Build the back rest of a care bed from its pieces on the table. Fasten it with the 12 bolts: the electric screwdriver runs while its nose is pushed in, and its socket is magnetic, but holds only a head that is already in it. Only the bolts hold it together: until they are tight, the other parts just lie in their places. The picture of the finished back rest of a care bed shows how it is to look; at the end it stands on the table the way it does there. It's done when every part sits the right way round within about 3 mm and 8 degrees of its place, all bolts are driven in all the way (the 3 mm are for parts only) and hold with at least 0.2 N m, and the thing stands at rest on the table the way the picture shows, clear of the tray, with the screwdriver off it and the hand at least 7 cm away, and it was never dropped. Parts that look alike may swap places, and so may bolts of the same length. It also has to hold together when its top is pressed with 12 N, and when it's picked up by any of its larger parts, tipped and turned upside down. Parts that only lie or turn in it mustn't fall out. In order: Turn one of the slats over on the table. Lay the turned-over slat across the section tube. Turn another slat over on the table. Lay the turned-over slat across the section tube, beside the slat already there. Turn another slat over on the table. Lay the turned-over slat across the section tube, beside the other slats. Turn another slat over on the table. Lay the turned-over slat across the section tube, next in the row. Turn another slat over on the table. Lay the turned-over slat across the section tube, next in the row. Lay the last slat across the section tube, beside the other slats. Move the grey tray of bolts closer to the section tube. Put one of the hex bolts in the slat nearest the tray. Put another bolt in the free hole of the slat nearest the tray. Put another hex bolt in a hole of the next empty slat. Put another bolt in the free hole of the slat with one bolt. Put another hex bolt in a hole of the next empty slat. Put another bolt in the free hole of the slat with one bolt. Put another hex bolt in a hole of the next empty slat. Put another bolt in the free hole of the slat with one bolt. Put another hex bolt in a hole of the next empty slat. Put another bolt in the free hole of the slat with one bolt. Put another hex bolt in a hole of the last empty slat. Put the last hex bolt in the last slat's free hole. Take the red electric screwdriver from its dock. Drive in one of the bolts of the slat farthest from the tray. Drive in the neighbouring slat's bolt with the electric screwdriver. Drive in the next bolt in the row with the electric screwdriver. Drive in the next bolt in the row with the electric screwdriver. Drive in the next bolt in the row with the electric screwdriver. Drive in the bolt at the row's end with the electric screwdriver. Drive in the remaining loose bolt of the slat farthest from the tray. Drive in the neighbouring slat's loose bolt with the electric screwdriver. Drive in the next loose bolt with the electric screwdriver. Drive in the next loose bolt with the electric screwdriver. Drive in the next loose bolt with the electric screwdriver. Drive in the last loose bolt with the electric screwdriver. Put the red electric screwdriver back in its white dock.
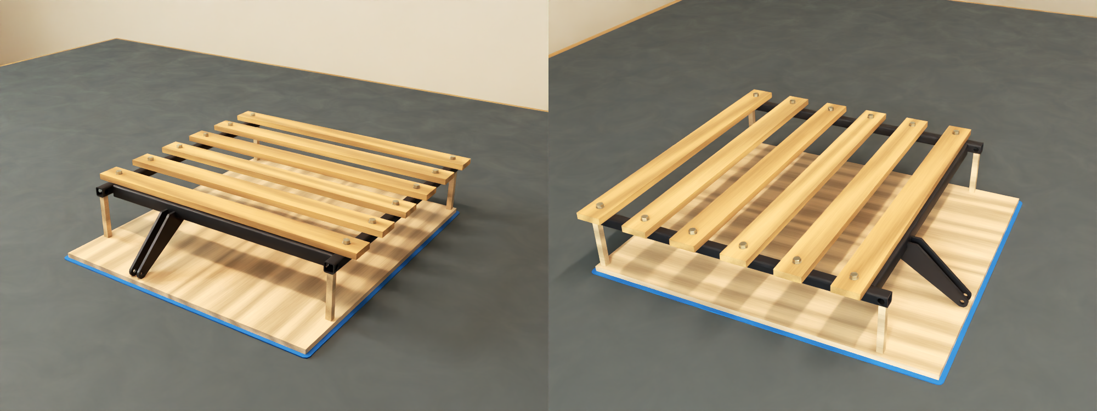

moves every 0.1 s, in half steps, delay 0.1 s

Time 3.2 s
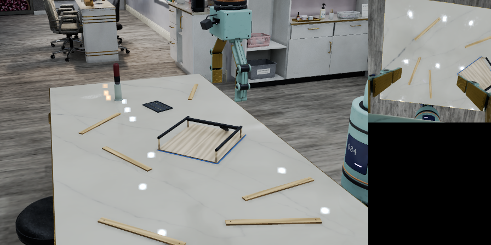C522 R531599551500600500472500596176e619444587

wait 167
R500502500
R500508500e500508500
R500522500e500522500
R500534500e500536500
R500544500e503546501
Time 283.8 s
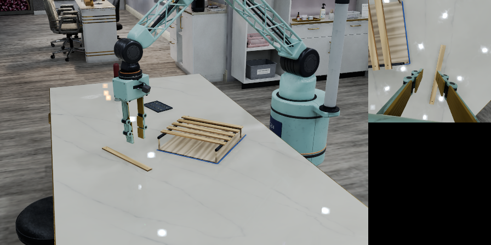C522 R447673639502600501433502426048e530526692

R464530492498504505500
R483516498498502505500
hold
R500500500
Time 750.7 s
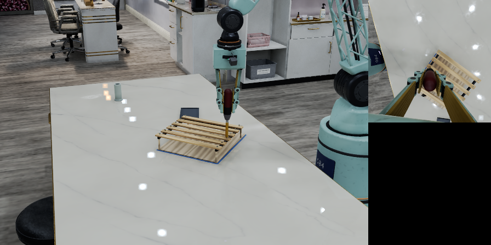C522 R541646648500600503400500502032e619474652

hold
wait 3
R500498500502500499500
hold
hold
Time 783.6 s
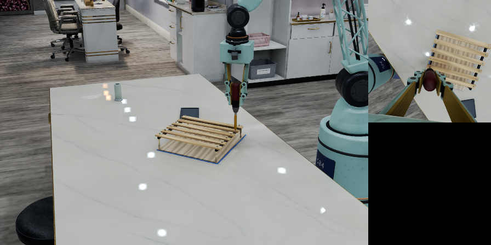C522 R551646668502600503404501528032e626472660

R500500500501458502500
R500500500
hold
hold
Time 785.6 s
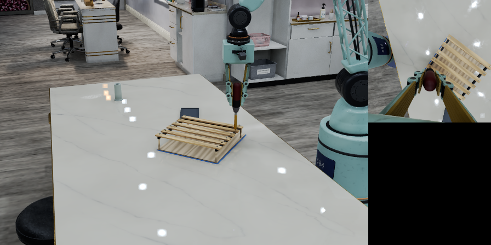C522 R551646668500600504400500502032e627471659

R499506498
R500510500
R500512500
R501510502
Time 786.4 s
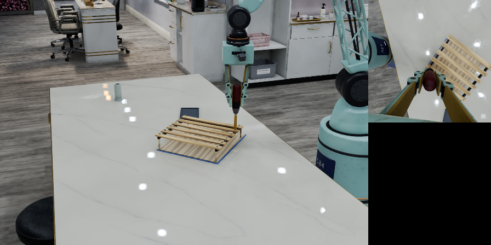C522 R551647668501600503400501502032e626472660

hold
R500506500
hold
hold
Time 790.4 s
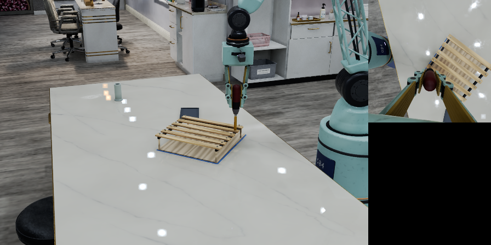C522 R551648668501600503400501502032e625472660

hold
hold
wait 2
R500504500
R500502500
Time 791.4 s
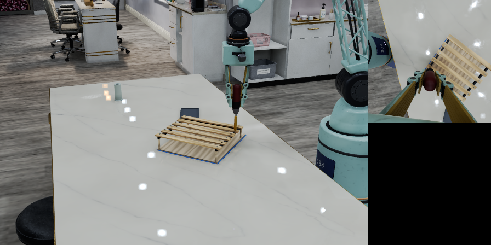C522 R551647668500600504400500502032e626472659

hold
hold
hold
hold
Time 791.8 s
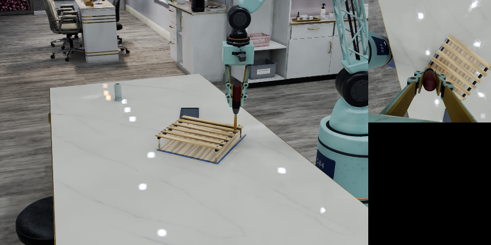C522 R551647668500600503400500502032e626472659

hold
hold
hold
hold
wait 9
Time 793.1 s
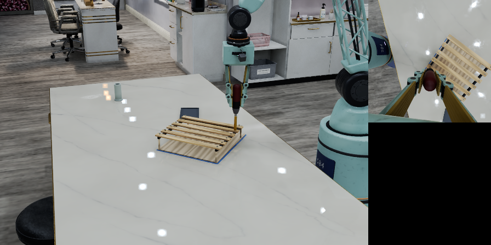C522 R551647668500600504400500502032e626472659

hold
hold
hold
hold
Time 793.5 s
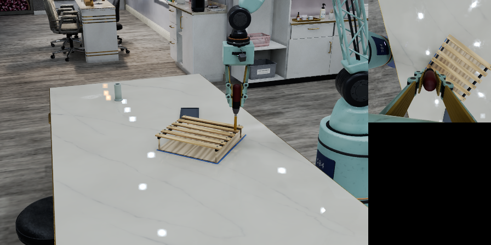C522 R551647668500600504400500502032e626472659

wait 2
R501496502
R503488501
R505480504
R507476512
R515482531
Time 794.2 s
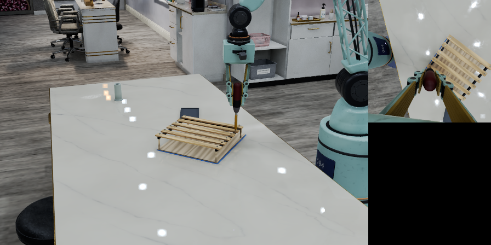C522 R552645668500600503400500502032e628471659

R523490542
R522500540
R514506529
R506506515
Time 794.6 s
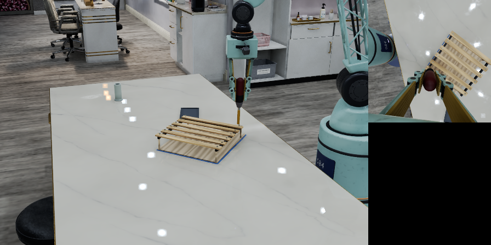C522 R556643676500600502400500502032e633470662

R502502504
hold
hold
hold
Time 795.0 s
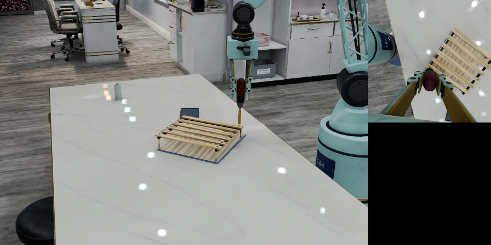C522 R557644678500600504400500502032e632470662

hold
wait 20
R501500502
R501502502
R500504500
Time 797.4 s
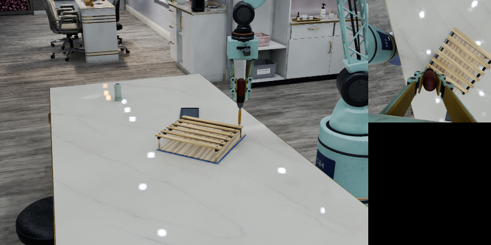C522 R557645678500600503400500502032e632470662

R500504500
R500504500
R500504500
hold
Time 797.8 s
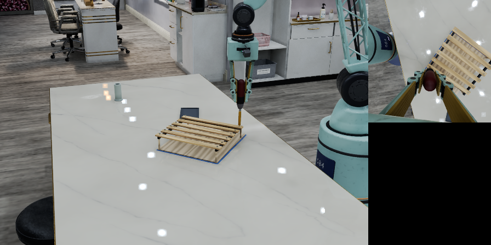C522 R557646678500600503400500502032e631470662

hold
R499500498500520500500
R500500500500554500500
R500498500500576500500
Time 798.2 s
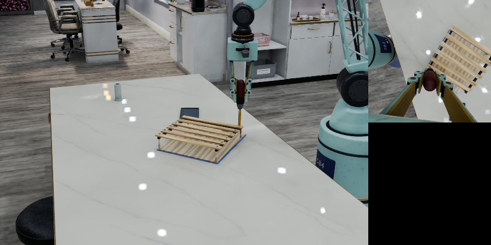C522 R557646678501600504401500514032e631470662

R498498501498580501500
R498498501500578500500
R501500502499580498500
R500500500500558500500
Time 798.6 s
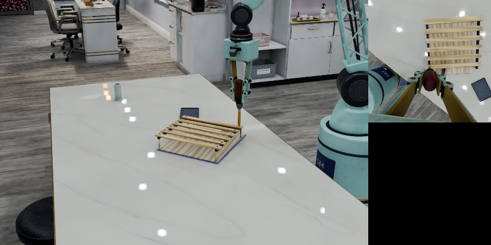C522 R557646678503600502428500569032e630471663

R500498500500524500500
hold
R501498502500500500500
hold
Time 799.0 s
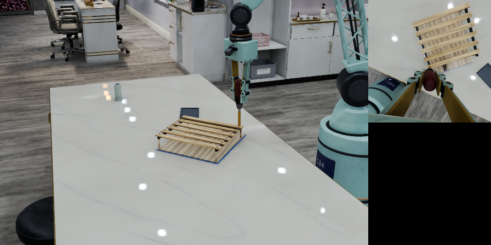C522 R557646678503600501442501582032e629471663

hold
hold
hold
hold
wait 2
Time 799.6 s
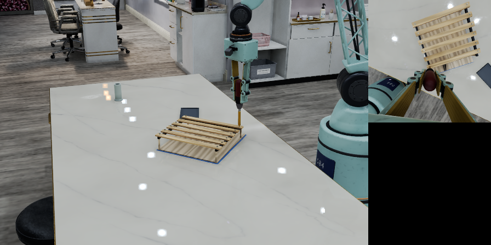C522 R557646678503600501442501582032e629471663

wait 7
R499500498
R499502498
R502506499
R503508501
R502510499
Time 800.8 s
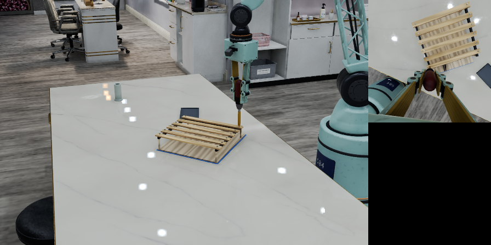C522 R557646678502600501442500582032e629471663

R500510500
hold
hold
hold
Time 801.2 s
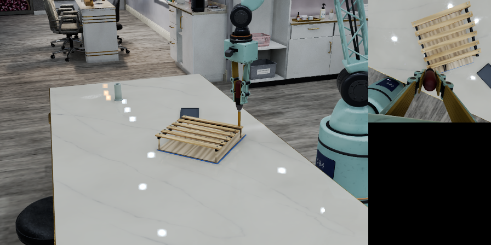C522 R557647678503600501442500582032e628471663

R499506498
hold
R500508500
hold
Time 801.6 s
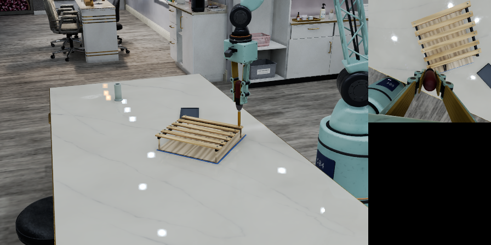C522 R556647678503600502442500582032e628471663

hold
hold
hold
hold
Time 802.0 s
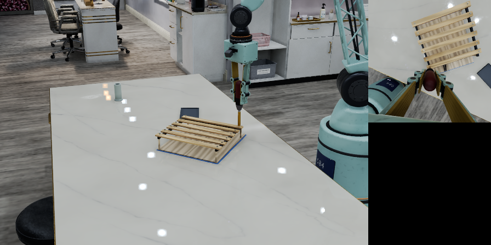C522 R557647678503600502442500582032e628471663

hold
hold
hold
hold
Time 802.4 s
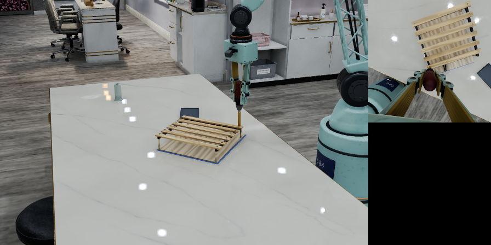C522 R557647678503600502442500582032e628471664

hold
hold
hold
hold
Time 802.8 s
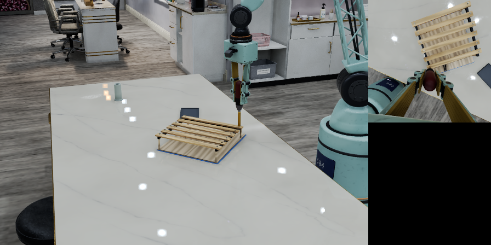C522 R557647678503600502442500582032e628471664

hold
R497506499
hold
hold
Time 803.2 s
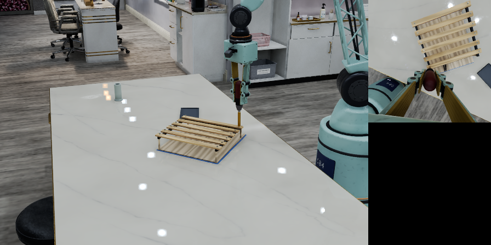C522 R556648678504600502442501582032e627471664

hold
R502506499
hold
R500506500
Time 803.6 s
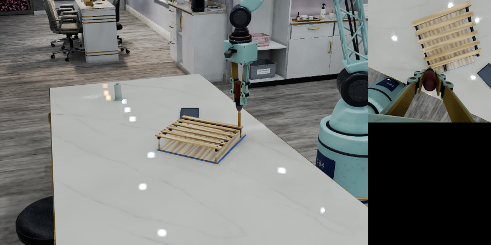C522 R557648678503600502442500582032e627471664

hold
hold
R500506500
hold
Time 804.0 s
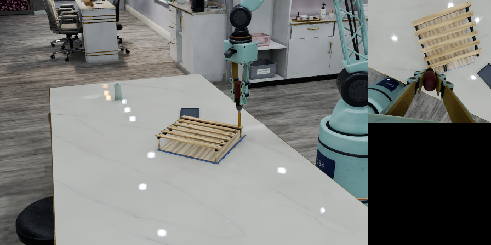C522 R557648678503600502442501582032e627471664

R500508500
hold
hold
hold
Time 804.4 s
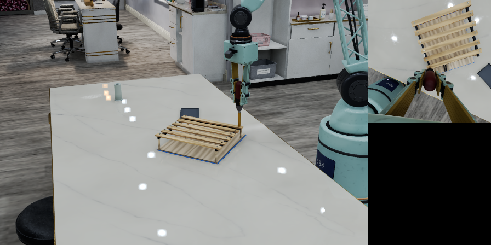C522 R557648678503600502442501582032e627471664

hold
hold
hold
hold
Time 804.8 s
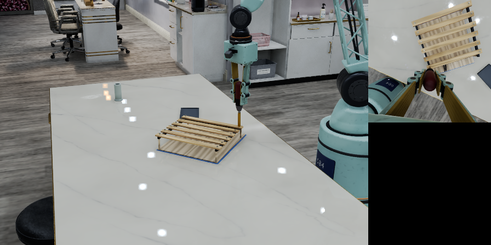C522 R557648678503600502442501581032e627471664

hold
R500506500
hold
hold
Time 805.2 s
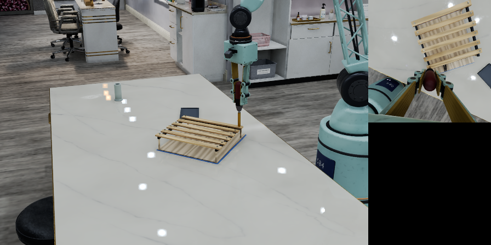C522 R557648678503600501442501582032e627471664

hold
R500504500
R500500500
R500498500
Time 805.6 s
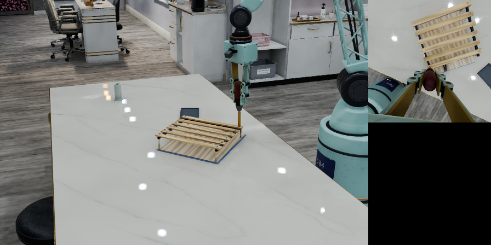C522 R557648678503600501442501582032e627471664

R502498499
R502498499
hold
hold
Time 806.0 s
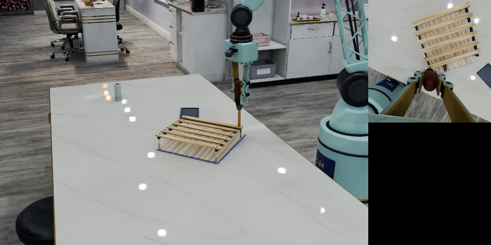C522 R557647678502600502442500582032e628471663

hold
hold
R500500500
hold
hold
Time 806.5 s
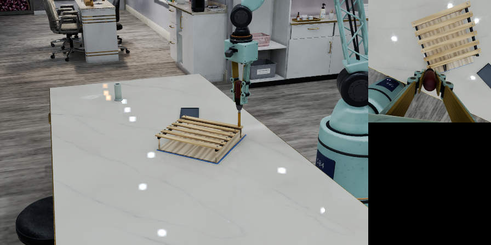C522 R557647678503600502442500582032e628471663

hold
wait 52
R500496500
R500488500
R492472498
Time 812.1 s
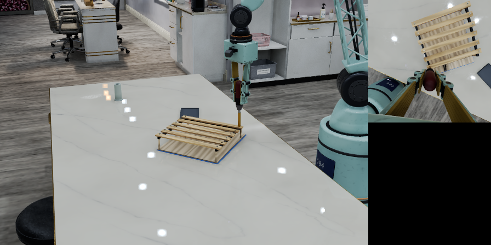C522 R557647678503600501442500582032e628471663

R479456491
R458448482
R439446472
R424448466498500501500
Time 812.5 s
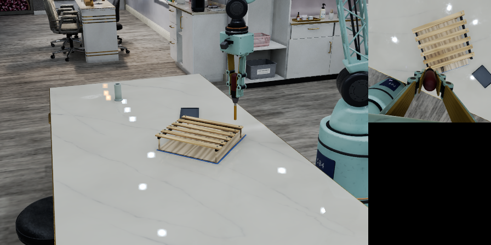C522 R550637675503600502442500582032e632470662

R417454466
R409460468
R405466468497500504500
R405472468
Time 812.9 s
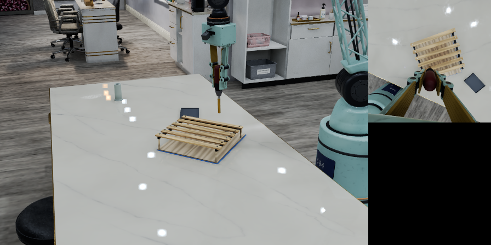C522 R531627668504600502442501582032e625472660

R405480463
R407492464498500505500
R415502465
R430510472
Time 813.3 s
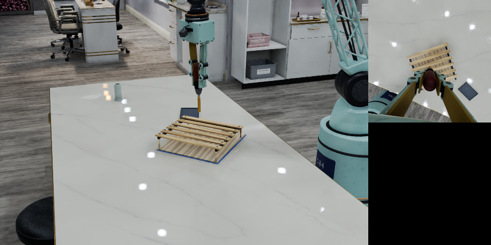C522 R511624660503600502443500582032e611477657

R454514482
R476512493
hold
R501500502497500504500
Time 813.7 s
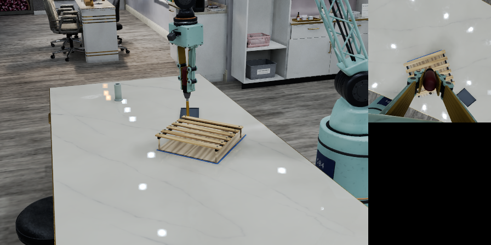C522 R501626656502600501442500582032e601481656

hold
hold
R500498500
hold
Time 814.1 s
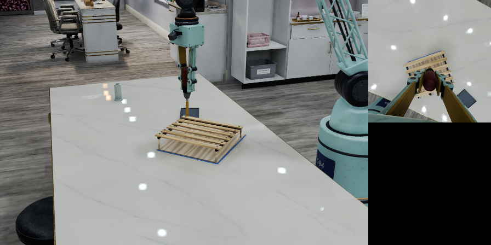C522 R502626657501600500443500582032e602480656

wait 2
B500499500
B500493500
B500486500
B500486500
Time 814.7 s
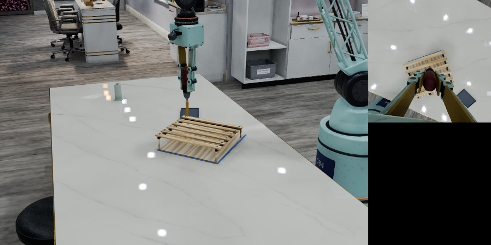C522 R501626657501600501442500582032e602480657

hold
hold
hold
hold
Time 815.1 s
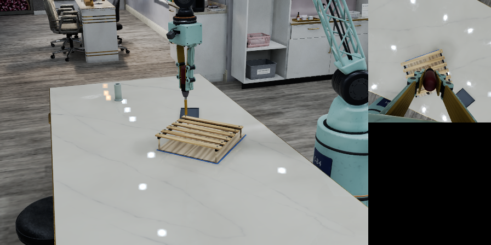C522 R500626661501600500443501582032e600480661

hold
hold
hold
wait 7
R494496497
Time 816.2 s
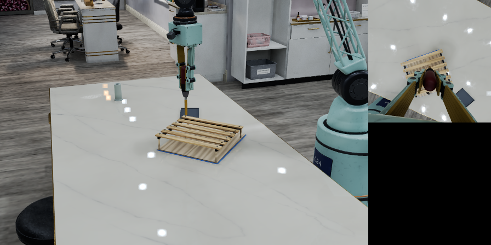C522 R500626661501600500442500582032e600480661

R482492492
R462498484
R441512475
R425528471
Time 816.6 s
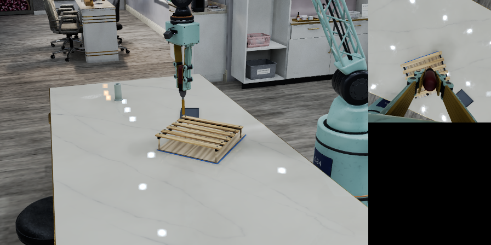C522 R496625659501600500442500582032e597482660

R422542470499500503500
R426554472
R437558477
R453550485
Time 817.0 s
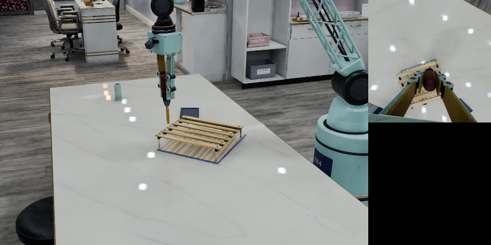C522 R479635653503600501443501582032e580491657

R475536491
R488520495
hold
hold
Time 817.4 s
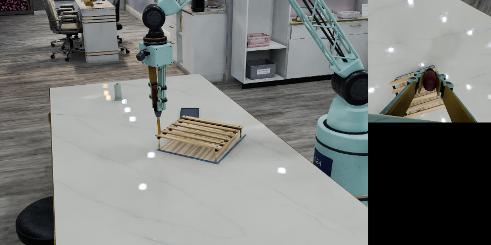C522 R472644650501600500443500582032e572497656

hold
hold
hold
hold
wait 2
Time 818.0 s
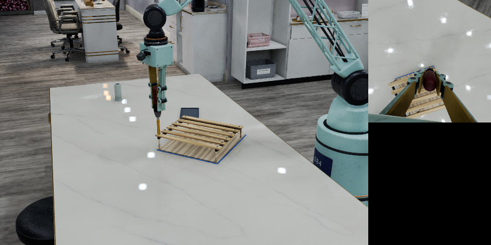C522 R472643650500600500443500582032e572496656

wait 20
R501498502
R504498511
R507500526
R509500541498500501500
R510500552
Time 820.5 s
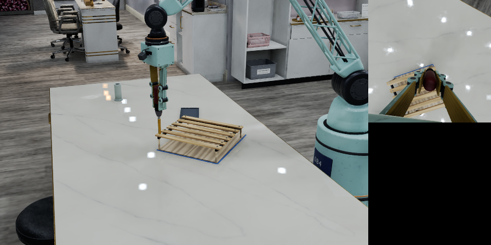C522 R473644654500600500442500582032e573496657

R510500547
R509504536502500499500
R504512520
R501518506
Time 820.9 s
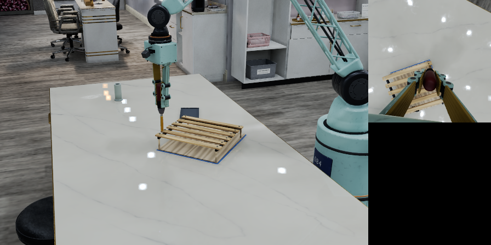C522 R475645663500600499442501582032e574495662

R498516501
R500508500
R500504500
R499504498
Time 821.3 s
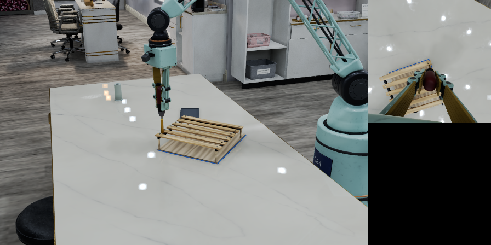C522 R475648664500600500442500582032e572496662

hold
hold
hold
hold
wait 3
